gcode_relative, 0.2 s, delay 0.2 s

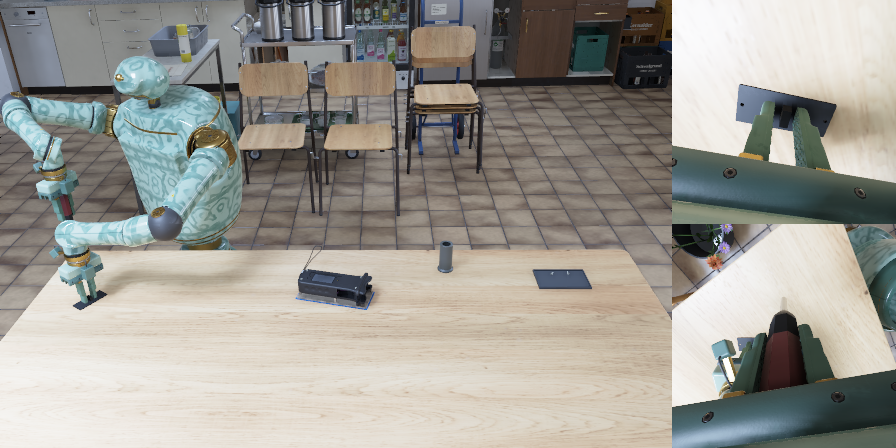R 441 -60 219, 0 0 -100, -97 -24 0, 30. L 510 76 16, 0 0 -100, -100 0 0, 20. Base. Camera 1272 1614 1078, -69 -54 -48, -60 80 -4

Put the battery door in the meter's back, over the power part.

T1 G91 G1 X0.0 Y0.0 Z0.0 A0.0 B0.0 C0.0 S0.0
T2 G91 G1 X-0.2 Y-0.3 Z0.0 A0.0 B0.0 C0.0 S0.1
